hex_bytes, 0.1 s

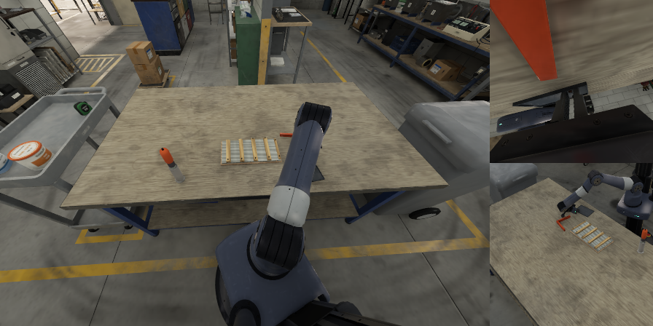R 339 670 500, 14 64 -75, 98 0 19, 11. Base. Camera 688, 0 80 60, 100 0 0

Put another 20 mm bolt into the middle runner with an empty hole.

800800800800800800FFF800800800
